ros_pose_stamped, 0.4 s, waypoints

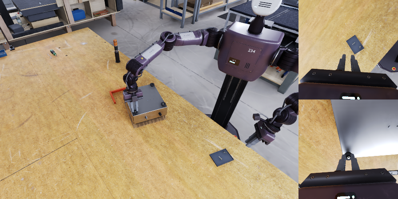R 646 -411 912, 17 22 -96, -82 57 -2, 15. L 522 218 959, 30 -30 -91, -93 -32 -20, 15. Base. Camera 1214 110 1748, -58 -42 -70, -59 81 0
right_pose: {position: {x: 0.6456, y: -0.4107, z: 0.9118}, orientation: {x: -0.458, y: 0.878, z: 0.058, w: 0.128}}
right_gripper: {position: 0.0155}
left_pose: {position: {x: 0.5222, y: 0.2178, z: 0.9590}, orientation: {x: 0.784, y: -0.581, z: 0.215, w: 0.031}}
left_gripper: {position: 0.0154}
base: {forward: 0.0000, left: 0.0000, turn_left: 0.000}

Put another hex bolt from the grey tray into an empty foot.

right_pose: {position: {x: 0.6516, y: -0.4090, z: 0.9536}, orientation: {x: -0.292, y: 0.948, z: 0.036, w: 0.117}}
right_gripper: {position: 0.0154}
left_pose: {position: {x: 0.5222, y: 0.2175, z: 0.9590}, orientation: {x: 0.784, y: -0.581, z: 0.215, w: 0.031}}
base: {forward: 0.0000, left: 0.0001, turn_left: 0.000}
